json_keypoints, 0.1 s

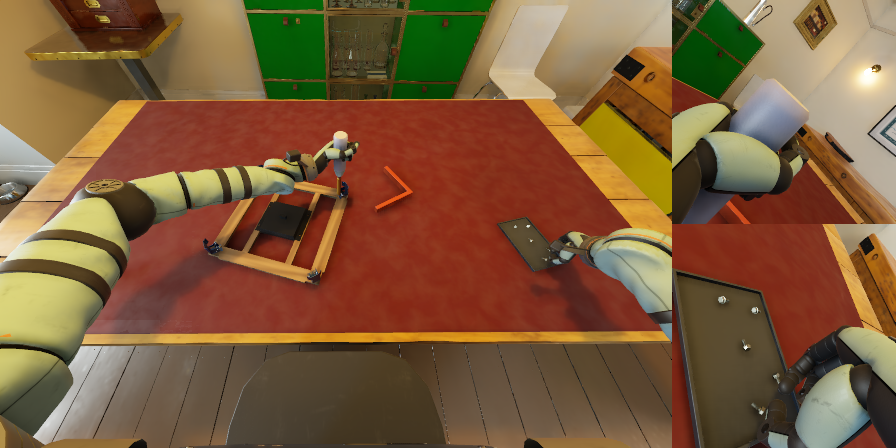R 408 -539 26, 0 0 -100, 79 -62 0, 2, tips 15 29 91, 15 50 91, 5 36 62. L 600 -61 179, -24 -97 2, -97 24 -6, 0, tips 30 -54 86, 16 -29 62, 4 -27 61. Base. Head 0 46. Camera 170 -2 538, 54 0 -84, 0 -100 0
{"right": {"points": [408.0, -539.2, 146.3, 399.1, -532.4, 26.4, 416.0, -545.7, 26.3], "thumb": [14.5, 28.8, 90.5], "index": [15.2, 49.7, 91.2], "middle": [5.2, 36.2, 62.0]}, "left": {"points": [628.4, 55.2, 176.4, 590.0, -58.9, 178.7, 609.4, -63.6, 179.9], "thumb": [30.3, -54.3, 85.8], "index": [16.2, -28.6, 61.7], "middle": [4.4, -27.4, 60.9]}, "base": [0.0, 0.0, 0.000], "head": [-0.002, 0.802]}

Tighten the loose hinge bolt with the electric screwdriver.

{"right": {"points": [407.8, -539.2, 146.4, 399.0, -532.5, 26.5, 415.7, -545.6, 26.4], "thumb": [15.0, 28.8, 90.6], "index": [14.8, 49.9, 91.3], "middle": [5.1, 36.2, 62.1]}, "left": {"points": [628.3, 55.2, 177.5, 589.9, -58.9, 179.1, 609.3, -63.7, 180.4], "thumb": [28.2, -64.0, 79.3], "index": [17.7, -36.0, 41.2], "middle": [5.1, -37.4, 46.8]}, "base": [0.0, -0.2, 0.000], "head": [-0.004, 0.802]}
